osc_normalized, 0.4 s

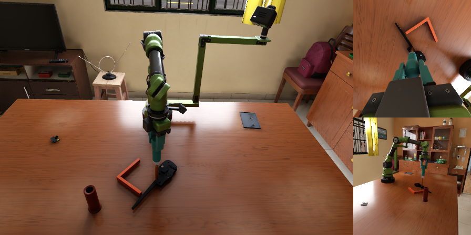R 458 6 234, 2 -4 -100, -85 -52 1, 37. Camera 1037 26 797, -79 7 -61, 4 100 5

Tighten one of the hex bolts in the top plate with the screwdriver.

[0.000, 0.001, -0.011, 0.000, 0.000, 0.000, 0.42]
